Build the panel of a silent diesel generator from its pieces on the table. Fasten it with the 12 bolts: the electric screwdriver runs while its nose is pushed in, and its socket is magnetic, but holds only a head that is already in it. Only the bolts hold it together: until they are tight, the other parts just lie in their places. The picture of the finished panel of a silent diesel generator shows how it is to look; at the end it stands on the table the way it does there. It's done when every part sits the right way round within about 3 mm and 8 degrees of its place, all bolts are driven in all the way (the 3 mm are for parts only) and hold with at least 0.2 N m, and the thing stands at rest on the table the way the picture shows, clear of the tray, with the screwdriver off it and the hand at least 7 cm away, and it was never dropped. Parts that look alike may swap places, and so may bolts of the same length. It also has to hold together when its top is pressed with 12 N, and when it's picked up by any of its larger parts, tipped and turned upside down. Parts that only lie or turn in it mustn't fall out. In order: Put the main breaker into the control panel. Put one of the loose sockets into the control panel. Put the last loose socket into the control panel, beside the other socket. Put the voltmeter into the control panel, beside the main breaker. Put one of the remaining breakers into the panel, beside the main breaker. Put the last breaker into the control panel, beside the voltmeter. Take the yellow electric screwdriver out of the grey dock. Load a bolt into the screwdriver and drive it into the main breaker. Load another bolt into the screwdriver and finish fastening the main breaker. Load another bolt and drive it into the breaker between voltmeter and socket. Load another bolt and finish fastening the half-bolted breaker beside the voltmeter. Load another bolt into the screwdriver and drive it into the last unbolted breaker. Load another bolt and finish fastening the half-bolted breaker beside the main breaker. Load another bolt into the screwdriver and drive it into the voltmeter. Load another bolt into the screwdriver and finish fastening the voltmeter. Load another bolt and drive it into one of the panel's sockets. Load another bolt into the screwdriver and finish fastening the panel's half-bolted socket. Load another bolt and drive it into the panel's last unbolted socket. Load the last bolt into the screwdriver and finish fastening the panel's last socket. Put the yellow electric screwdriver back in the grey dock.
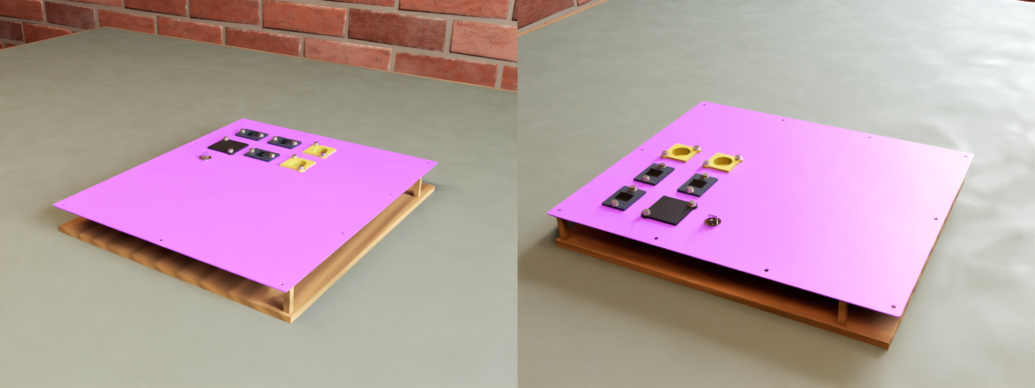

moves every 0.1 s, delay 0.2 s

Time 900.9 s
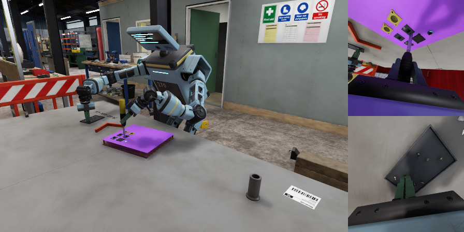C519 R347629608500600500588500548002e372564680 L430598521428569498502500400030e533597547

hold
hold
hold
hold
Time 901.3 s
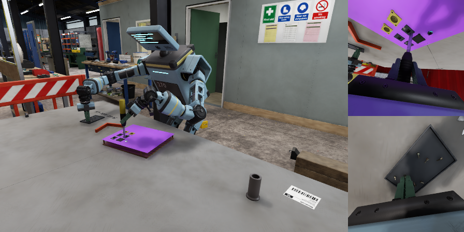C519 R347629608500600500588500548002e372564680 L430598521428569498502500400030e533598547

hold
hold
hold
hold
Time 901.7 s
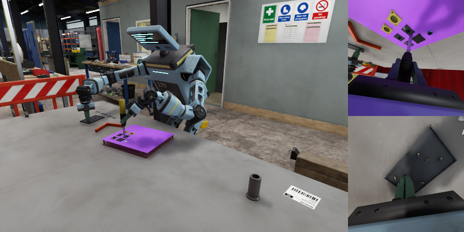C519 R347629608500600500588500548002e372564680 L430598521428569498502500400030e533598547

hold
hold
L499502500
L499499500
L499499500
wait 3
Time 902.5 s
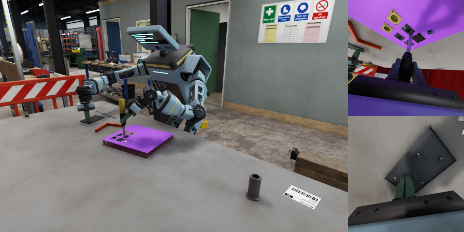C519 R347629608500600500588500548002e372564680 L430598521428570498502500400030e532597547

hold
hold
hold
hold
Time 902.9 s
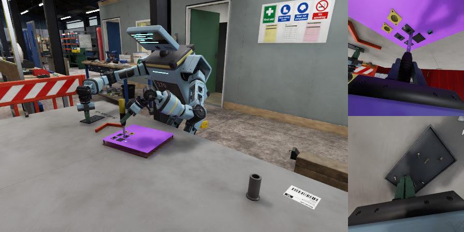C519 R347629608500600500588500548002e372564680 L430598521428570499502500400030e532597547

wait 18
R500500500 L499497500
R500497500 L498487501
R500493500500499500500 L497474502
R501488499499497499500 L495465504500499501500
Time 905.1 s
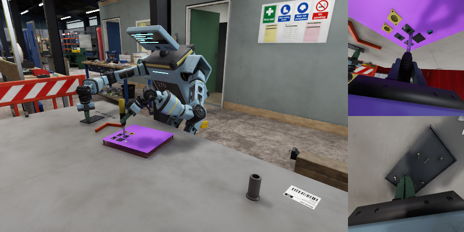C519 R347629608500600500588500548002e372564680 L430598521429570499502500400030e532597547

R502486498499493498500 L492465506500498500500
R504486497498487496500 L489466509500497500500
R507489495496481494500 L486466514500495500500
R509494493495475492500 L483467520500493500500
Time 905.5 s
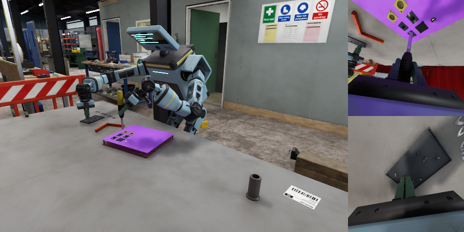C519 R348625607502600499585499553002e371562680 L428585522429570498504500400030e527592544

R511497491494471491500 L480468524500491500500
R511498490492470491500 L477472527500489500500
R512498491490470491500 L475477529500488500500
R512499491489471492500 L474483532500488501500
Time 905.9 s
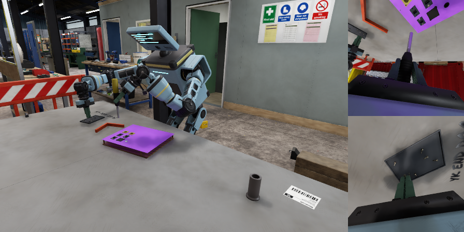C519 R351621604514599495560495580002e372562679 L420571530430570490514500401030e515585543

R512499491487471493500 L473489535499488501500
R511498491486471493500 L473499534499488500500
R511497491485471494500 L472508533500487500500
R511497490483472495500 L473517532500488500500
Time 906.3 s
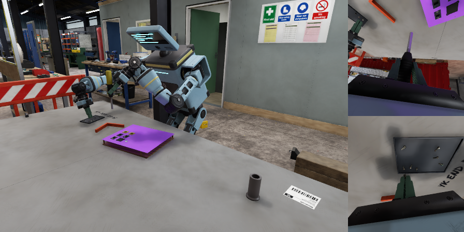C519 R356621601529595490524503597002e373564676 L410564542432570479530500405030e499580547

R511498490482473495500 L477522529500490500500
R511498491481474496500 L481526524500491500500
R511497491480475497500 L486527518500493501500
R511497491479476497500 L491524512500496501500
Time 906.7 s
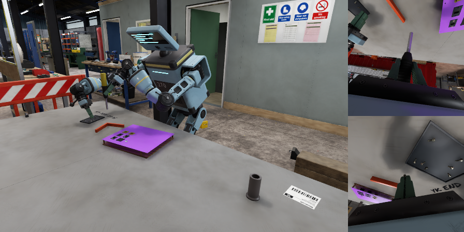C519 R361620596545587482478531593002e375566672 L397570558438570465549500413030e486581557

R511497490477476497500 L495518508500498500500
R511497489476477499500 L498511504
R510497489475479500500 L500505501
R511498490474480500500 L501502500
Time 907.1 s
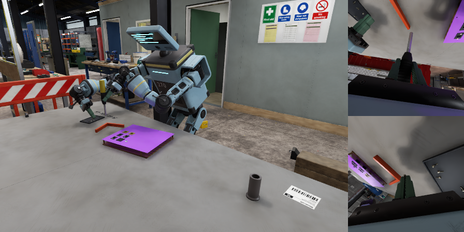C519 R366618593556579475453555569002e377569670 L393580564441570460556500417030e484586563

R511497490473481501500
R511497490473482502500
R511497490472483503500
R511497490471485504500
